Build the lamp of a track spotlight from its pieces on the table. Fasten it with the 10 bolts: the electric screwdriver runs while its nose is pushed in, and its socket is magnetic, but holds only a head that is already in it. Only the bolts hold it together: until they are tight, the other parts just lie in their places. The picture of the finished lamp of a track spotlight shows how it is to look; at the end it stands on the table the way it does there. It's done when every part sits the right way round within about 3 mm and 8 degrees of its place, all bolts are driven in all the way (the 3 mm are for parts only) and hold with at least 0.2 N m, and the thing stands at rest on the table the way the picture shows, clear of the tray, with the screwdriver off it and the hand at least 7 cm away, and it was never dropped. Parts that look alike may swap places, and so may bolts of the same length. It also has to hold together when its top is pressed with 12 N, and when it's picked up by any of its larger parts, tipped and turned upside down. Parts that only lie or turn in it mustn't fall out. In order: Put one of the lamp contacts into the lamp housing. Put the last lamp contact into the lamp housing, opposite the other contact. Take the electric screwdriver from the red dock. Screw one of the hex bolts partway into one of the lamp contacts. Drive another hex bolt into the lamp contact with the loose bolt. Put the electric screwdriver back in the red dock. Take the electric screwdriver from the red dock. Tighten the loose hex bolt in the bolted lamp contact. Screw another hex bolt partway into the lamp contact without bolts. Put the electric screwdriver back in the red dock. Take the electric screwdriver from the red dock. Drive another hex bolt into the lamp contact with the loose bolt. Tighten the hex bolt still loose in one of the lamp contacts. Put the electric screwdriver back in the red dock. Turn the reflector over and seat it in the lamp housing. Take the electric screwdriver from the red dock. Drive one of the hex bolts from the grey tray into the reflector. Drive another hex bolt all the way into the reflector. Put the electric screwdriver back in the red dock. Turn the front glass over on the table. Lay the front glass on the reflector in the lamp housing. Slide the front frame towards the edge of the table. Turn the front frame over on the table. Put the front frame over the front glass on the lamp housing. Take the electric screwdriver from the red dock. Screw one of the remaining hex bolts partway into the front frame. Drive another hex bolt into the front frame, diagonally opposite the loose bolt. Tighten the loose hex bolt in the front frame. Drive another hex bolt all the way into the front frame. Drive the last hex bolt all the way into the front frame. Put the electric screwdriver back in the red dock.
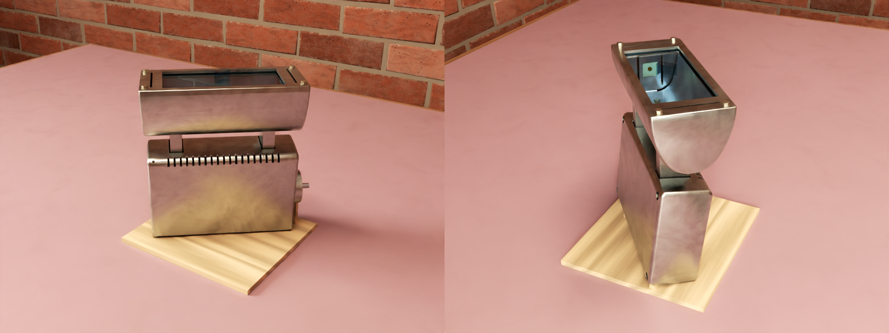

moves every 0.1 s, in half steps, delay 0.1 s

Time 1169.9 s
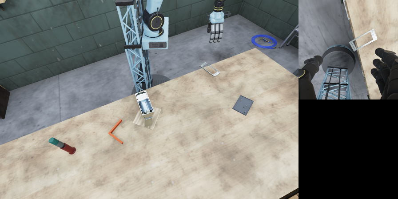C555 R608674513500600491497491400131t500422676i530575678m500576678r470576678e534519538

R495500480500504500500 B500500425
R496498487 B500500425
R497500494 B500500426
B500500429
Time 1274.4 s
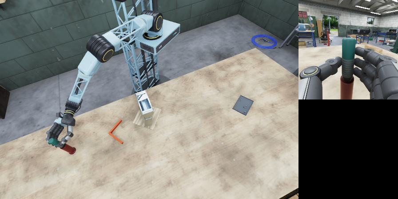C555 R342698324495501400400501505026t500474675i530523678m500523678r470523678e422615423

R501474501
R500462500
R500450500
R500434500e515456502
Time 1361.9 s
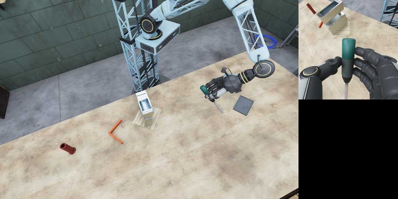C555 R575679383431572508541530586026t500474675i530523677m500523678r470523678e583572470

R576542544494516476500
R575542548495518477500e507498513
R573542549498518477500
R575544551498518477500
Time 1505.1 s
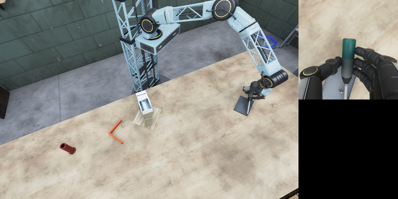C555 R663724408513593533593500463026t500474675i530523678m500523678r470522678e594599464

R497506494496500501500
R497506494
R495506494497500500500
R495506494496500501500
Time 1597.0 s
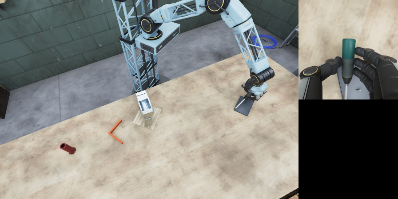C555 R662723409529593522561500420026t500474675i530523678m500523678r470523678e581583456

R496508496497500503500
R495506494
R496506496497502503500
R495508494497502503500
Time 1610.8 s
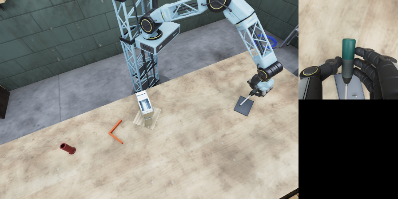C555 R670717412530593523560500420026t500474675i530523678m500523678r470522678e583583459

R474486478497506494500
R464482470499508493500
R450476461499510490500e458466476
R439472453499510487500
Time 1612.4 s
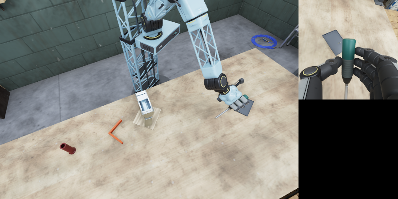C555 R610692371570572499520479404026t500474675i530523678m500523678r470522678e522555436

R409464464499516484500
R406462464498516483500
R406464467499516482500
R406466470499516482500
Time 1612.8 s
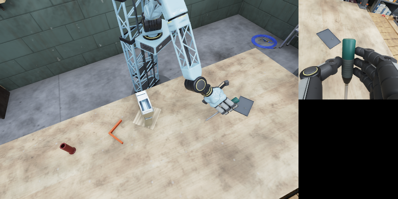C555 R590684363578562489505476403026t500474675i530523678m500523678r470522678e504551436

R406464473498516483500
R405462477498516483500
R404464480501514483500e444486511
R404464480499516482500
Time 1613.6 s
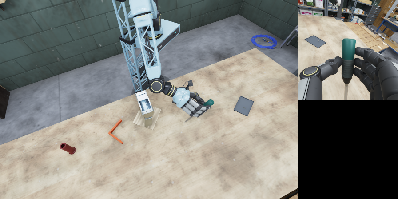C555 R549668353585540467475477406026t500474675i530523678m500523678r470522678e478545441

R404464494499516482500
R403464495499516482500
R402464498498518480500
R401464499496518481500
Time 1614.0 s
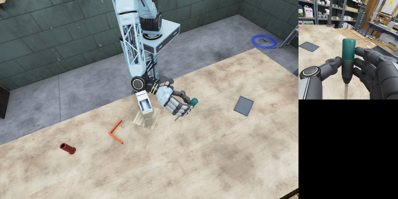C555 R528660352585528456460480410026t500474675i530523678m500523678r470522678e467543446

R404462502498516483500
R405460507499516482500
R406460511498516480500
R406462514498518480500
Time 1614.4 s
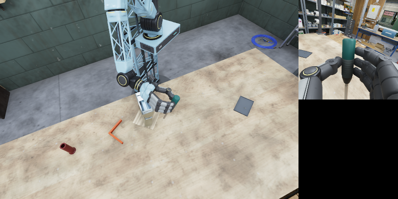C555 R507651353582516445447485417025t500474675i530523678m500523678r470522678e458541452

R407462515498518480500
R409460517498516480500
R410464521498516480500
R414470522498516483500
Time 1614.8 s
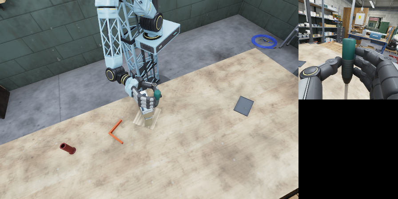C555 R489644356576506435436492424025t500474675i530523678m500523678r470522678e452540456

R427478521498514486500
R441488516498512486500
R456500511498510489500
R467508509499506493500
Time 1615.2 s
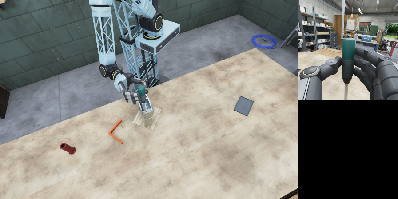C555 R473640360569496427427499431025t500474675i530523678m500523678r470522678e445540461

R481514506499504496500
R493516504
R499516501
R500510500
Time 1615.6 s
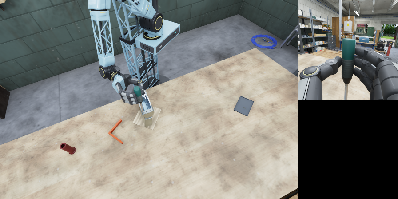C555 R470643361567495426426500433025t500474675i530523678m500523678r470522678e442543459

R500504500
hold
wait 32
R501500501
R500502503
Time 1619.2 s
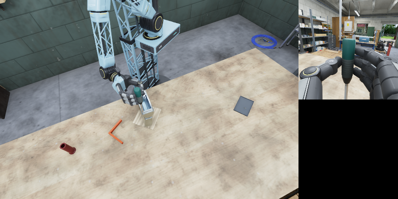C555 R470644361567495426426500433025t500474675i530523678m500523678r470522678e442543459

R499504501
R499506501499500499500
R500504500
hold
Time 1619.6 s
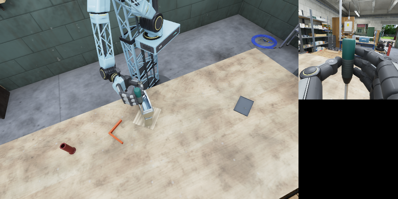C555 R470645361567494426426500433025t500474675i530523678m500523678r470522678e441544458

hold
hold
hold
hold
hold
hold
hold
hold
Rm500487495
hold
hold
Rm500488496
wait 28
R500500500
R500502500
R500502500
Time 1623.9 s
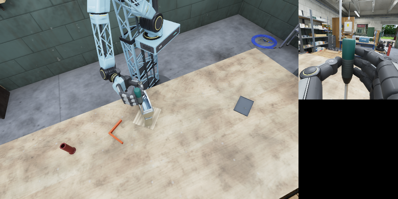C555 R470645361567494426426500433025t500474675i530523678m500523677r470522678e441545458

R500502500
R501502501
R501502501t500523491
R500502500
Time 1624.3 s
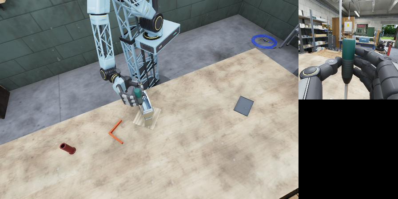C555 R470646361567494426426500433025t500474675i530523678m500523677r470522678e441545457

R500502500
R500502500
R501502501
R500504500
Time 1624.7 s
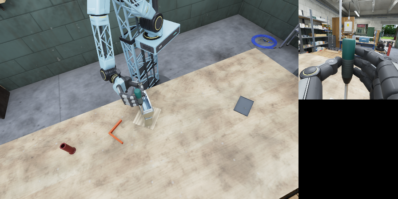C555 R470647361567494426426500433025t500474675i530523678m500523677r470522678e440546457

R500504500
R500504500
R501502501
R501502501
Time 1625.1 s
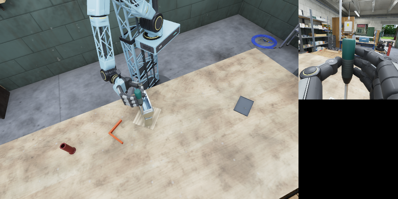C555 R470648361567494426426500433025t500474675i530523678m500523677r470522678e440546456

hold
R500502500
hold
R500498500
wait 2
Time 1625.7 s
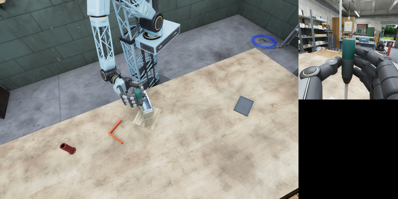C555 R470648361567494426426500433025t500474675i530523678m500523677r470522678e440546456

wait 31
R500500500
R500504500
R501508501
R501510501
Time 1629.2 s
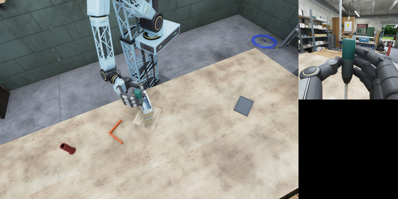C555 R470648361567494426426500433025t500474675i530523678m500523677r470522678e440547456

R500508500
R500506500
R500506500
hold
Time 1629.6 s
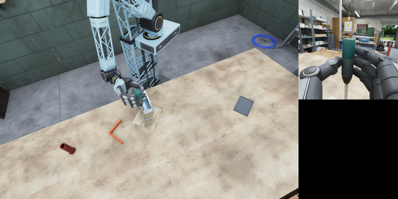C555 R470649361567494426426500433025t500474675i530523678m500523677r470522678e439547455

hold
hold
hold
hold
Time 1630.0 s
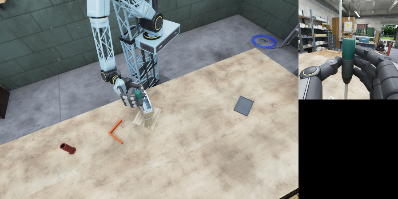C555 R470649361567494426426500433025t500474675i530523678m500523677r470522678e439547455

hold
Rr500487496
hold
hold
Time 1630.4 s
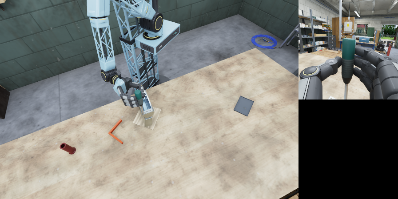C555 R470649361567494426426500433025t500474675i530523678m500523677r470522678e439547455

hold
hold
hold
R500506500
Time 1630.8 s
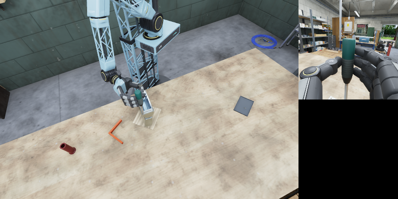C555 R470649361567494426426500433025t500474675i530523678m500523677r470522678e439547455

hold
hold
hold
hold
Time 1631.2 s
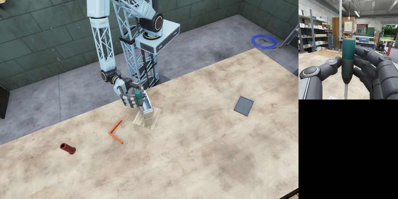C555 R470649361567494426426500433025t500474675i530523678m500523677r470522678e439547455

hold
hold
hold
hold
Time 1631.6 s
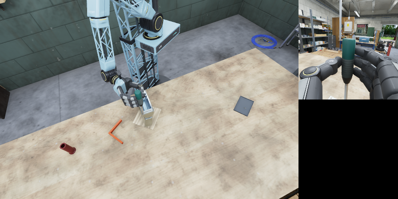C555 R470649361567494426426500433025t500474675i530523678m500523677r470522678e439547455

hold
hold
hold
R501506501
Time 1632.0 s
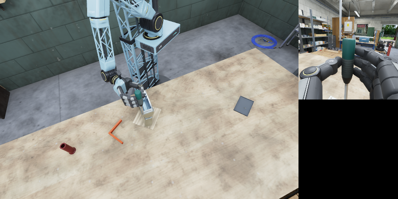C555 R470649361567494426426500433025t500474675i530523678m500523677r470522678e439547455

hold
R500504500
hold
hold
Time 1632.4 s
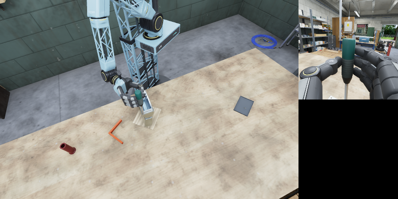C555 R470649361567494426426500433025t500474675i530523678m500523677r470522678e439548455

R500506500
hold
R500504500
hold
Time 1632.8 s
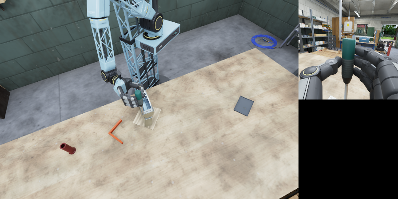C555 R470650361567494426426500433025t500474675i530523678m500523677r470522678e439548455

hold
hold
hold
R501506501
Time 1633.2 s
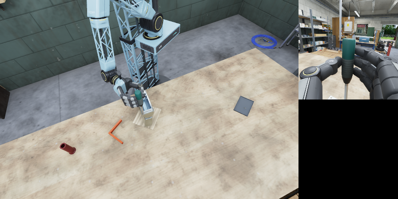C555 R470650361567494426426500433025t500474675i530523678m500523677r470522678e439548455

hold
R500504500
hold
hold
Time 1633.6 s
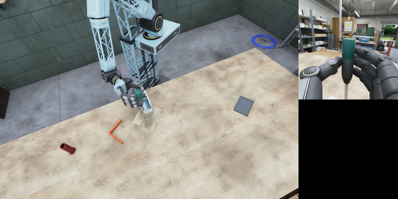C555 R470650361567494426426500433025t500474675i530523678m500523677r470522678e439548455

hold
R500506500
hold
R500504500
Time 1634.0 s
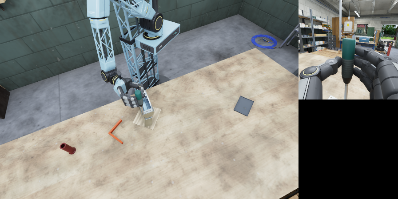C555 R470650361567494426426500433025t500474675i530523678m500523677r470522678e439548455

hold
hold
Rt500520493i500484495m500485495r500484494
Rt500521492i500486496r500485495
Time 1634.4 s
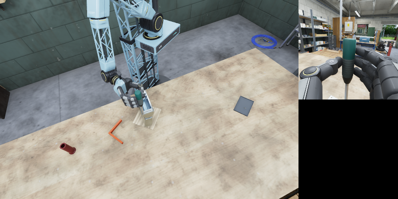C555 R470650361568494427426500432026t500475675i530524678m500524678r470523678e439548455

R501506501r500486495
Rt500523491m500487496
R500504500
hold
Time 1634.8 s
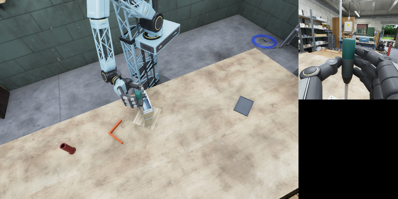C555 R470650361567494426426500433026t500474675i530523678m500523678r470523678e439548455

hold
R500506500
hold
R500504500
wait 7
Re556498464
hold
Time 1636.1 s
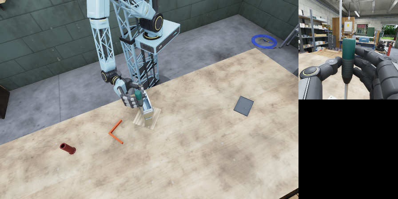C555 R470650361567494426426500433026t500474675i530523678m500523678r470523678e442548452

R504506499
Rt500522491
hold
hold
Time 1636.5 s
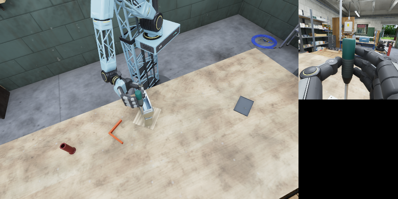C555 R470650361567494426426500433026t500474675i530523678m500523678r470523678e446548450

hold
hold
hold
hold
hold
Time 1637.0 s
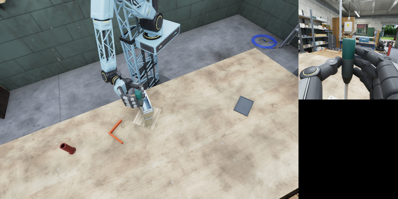C555 R470650361567494426426500433026t500474675i530523678m500523678r470523678e446548450

Rm500487495
hold
hold
Ri500487495
hold
hold
hold
Ri500487496
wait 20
R500502500
R500500500
R499496501
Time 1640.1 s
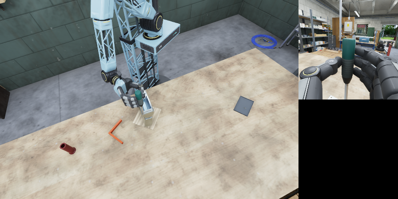C555 R470650361567494426426500433026t500474675i530523678m500523678r470523678e446547450

R499492501
R499484501
R500470500
R503462500
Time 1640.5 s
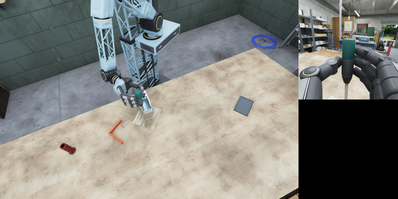C555 R470647361567494426426500433026t500474675i530523678m500523678r470523678e447545453

R509462497503498500500
R517466489508494500500
R526474481513488499500
R539486474517484498500
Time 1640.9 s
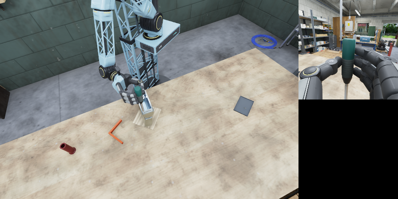C555 R472640360570497428428503430026t500474675i530523678m500523678r470523678e452540457

R551500466523480498500
R565516461530478500500
R577528456534476501500
R584534455535474503500
